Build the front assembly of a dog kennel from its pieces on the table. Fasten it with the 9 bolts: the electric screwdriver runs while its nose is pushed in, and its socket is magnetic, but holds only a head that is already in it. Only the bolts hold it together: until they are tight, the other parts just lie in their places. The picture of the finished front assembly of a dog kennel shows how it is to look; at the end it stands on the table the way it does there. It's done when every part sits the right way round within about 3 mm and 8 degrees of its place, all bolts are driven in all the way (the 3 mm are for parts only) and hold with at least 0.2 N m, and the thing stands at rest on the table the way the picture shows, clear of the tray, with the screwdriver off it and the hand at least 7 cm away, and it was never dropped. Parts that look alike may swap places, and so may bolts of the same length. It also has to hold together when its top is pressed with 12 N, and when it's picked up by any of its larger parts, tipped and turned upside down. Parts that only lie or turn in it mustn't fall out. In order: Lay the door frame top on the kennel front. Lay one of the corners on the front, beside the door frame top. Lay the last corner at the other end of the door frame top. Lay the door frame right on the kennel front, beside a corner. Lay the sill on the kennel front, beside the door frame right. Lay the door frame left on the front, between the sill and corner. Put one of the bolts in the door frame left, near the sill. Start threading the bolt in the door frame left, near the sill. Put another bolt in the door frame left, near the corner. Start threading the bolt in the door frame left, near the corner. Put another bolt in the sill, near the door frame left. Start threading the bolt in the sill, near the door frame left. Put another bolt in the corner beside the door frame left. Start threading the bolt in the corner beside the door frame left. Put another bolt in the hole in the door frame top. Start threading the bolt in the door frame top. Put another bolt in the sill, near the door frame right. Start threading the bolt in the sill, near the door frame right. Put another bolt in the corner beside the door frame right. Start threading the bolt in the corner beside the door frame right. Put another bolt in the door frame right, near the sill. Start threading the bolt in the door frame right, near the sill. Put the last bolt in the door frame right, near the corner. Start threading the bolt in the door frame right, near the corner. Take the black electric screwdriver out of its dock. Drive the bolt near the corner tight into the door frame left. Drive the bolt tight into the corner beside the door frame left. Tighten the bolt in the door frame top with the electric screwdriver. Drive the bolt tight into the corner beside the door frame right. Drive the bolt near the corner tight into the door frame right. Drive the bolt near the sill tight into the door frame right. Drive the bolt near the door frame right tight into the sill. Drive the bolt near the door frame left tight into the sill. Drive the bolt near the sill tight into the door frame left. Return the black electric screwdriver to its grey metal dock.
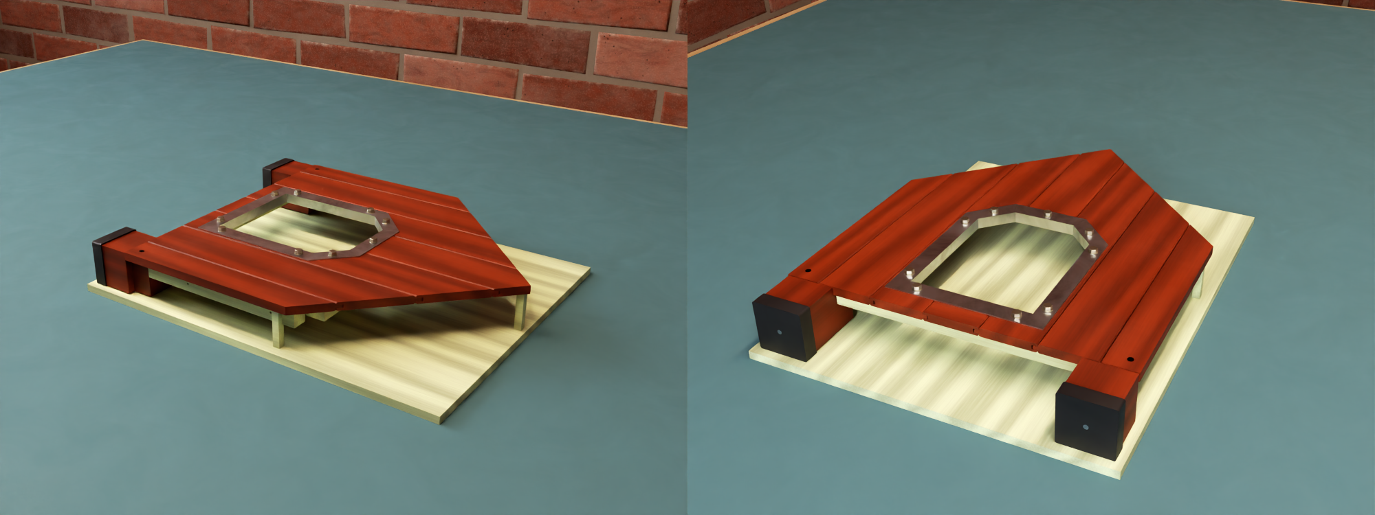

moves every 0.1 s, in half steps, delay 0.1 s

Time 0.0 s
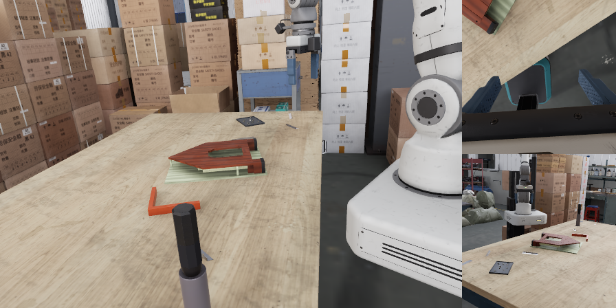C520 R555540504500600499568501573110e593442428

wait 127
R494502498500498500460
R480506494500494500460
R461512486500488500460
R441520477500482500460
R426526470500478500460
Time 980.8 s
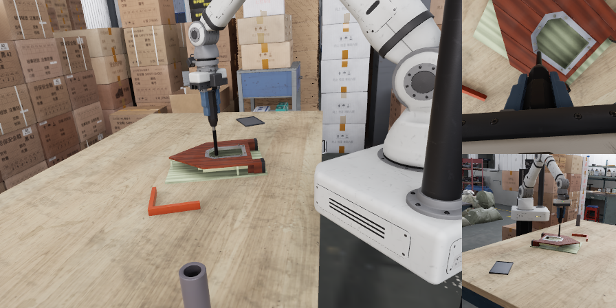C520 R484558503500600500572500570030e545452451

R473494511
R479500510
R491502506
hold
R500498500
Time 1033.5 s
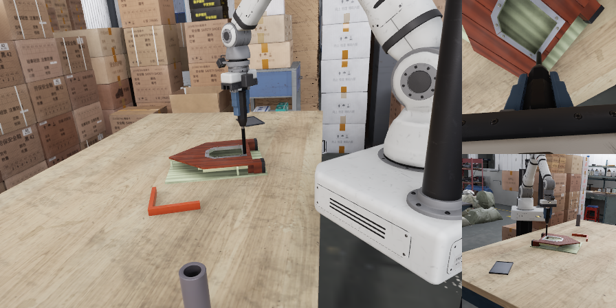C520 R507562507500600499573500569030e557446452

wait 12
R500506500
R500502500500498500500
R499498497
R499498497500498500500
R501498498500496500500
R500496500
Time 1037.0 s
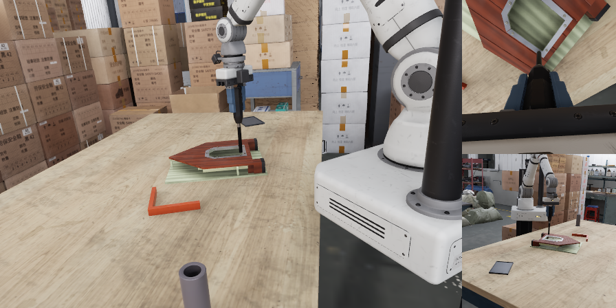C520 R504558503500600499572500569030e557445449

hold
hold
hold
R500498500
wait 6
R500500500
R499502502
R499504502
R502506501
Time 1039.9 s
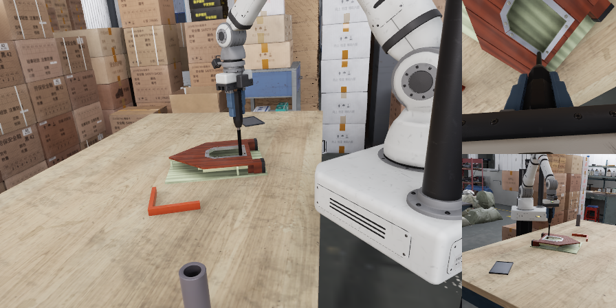C520 R504561503500600499572500569030e555446451

hold
hold
hold
hold
hold
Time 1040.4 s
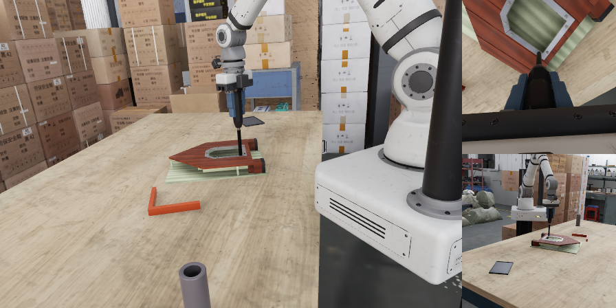C520 R504561503500600499572500569030e555446451

hold
hold
hold
hold
hold
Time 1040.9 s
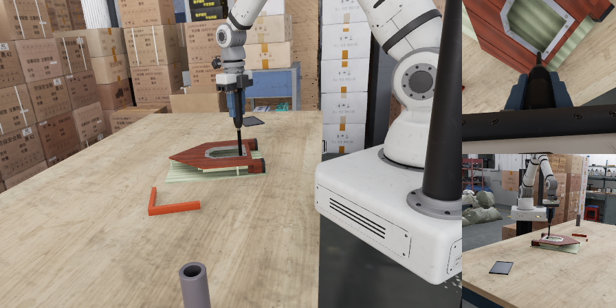C520 R504562503500600499572500569030e555446451

hold
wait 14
R501504498
R499502497502498501500
R501500498
R500496500500496500500
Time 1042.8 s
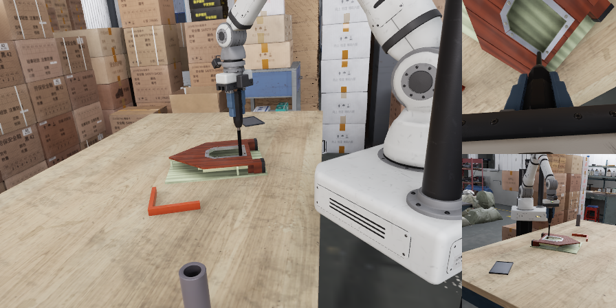C520 R504561503500600500572500570030e556446450

R500496500
R500496500
R501492498
hold
R501492498
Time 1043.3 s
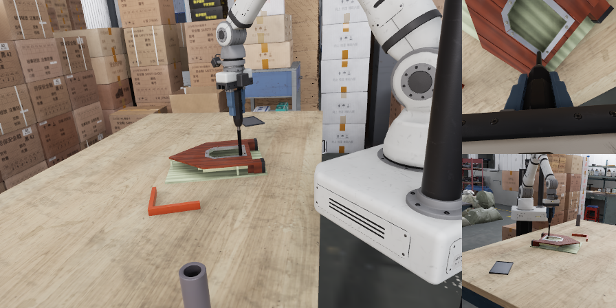C520 R504560503500600500571500571030e556445450

hold
hold
hold
hold
hold
R500498500
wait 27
R500492500
R500478500
R498460499
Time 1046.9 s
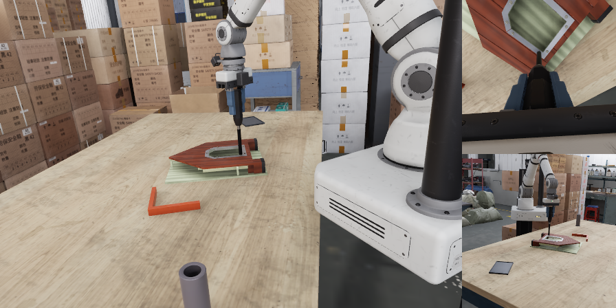C520 R504559503500600500571500571030e556445449

R499444497500498500500
R491442489500496500500
R475450469500492500500
R459466446500488500500
R448480426500482500500
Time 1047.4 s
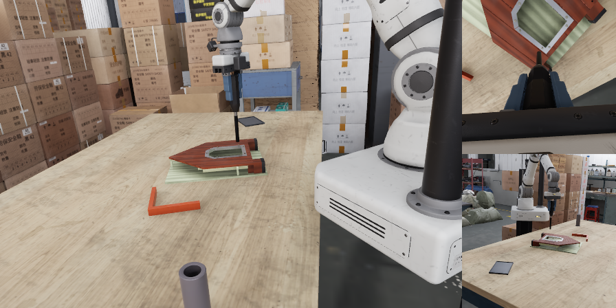C520 R500546498500600500568500574030e559441442

R442490415500478500500
R442492408500478500500
R444490404497478501500
R452490403497478501500
R457490399499478502500
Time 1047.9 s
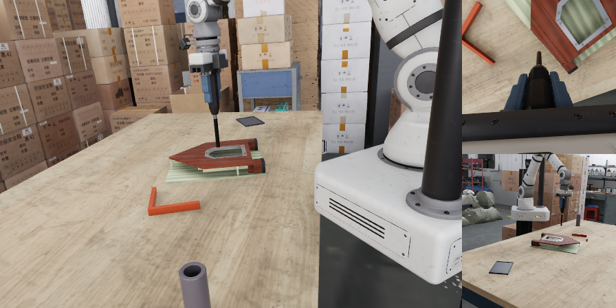C520 R487544478501600500554500584030e555440435

R461490394500478500500
R464490393500476500500
R470492395499476502500
R475492394499478502500
R479490392498478499500
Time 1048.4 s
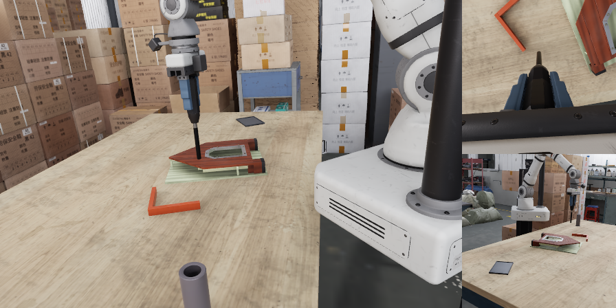C520 R476542450500600500535500594030e553438424

R482488391498476499500
R488488393500476500500
R497488394500478500500
R502488390497478501500
R506488391497476501500
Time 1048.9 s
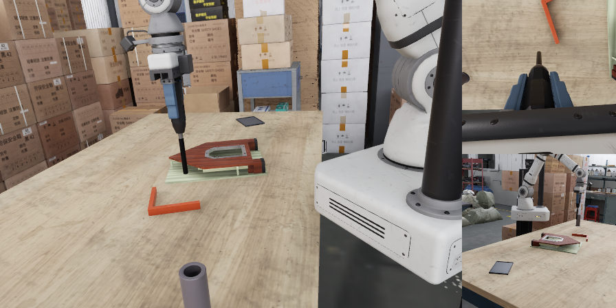C520 R472540421501600500515500599030e554437413

R513488391498476499500
R518488391500476500500
R522490392500476500500
R526492394498476499500
R530494395498476499500
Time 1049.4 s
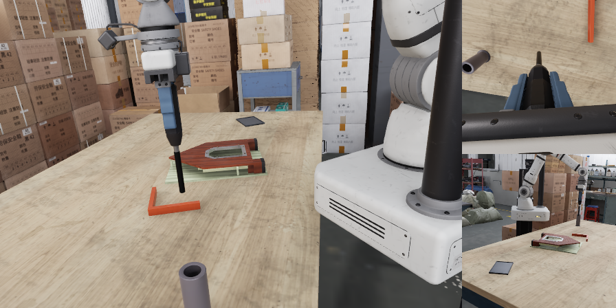C520 R476537390501600500490500600030e558435401

R533494397497478501500
R538490398497478501500
R537490399500480500500
R527494403500484500500
R515502406498490499500
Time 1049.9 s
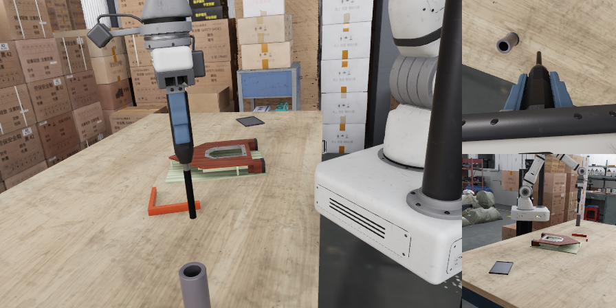C520 R484536365501600500472500596030e561434395

R502506415498494499500
R495514429
R494522452
R496526473
R498528492
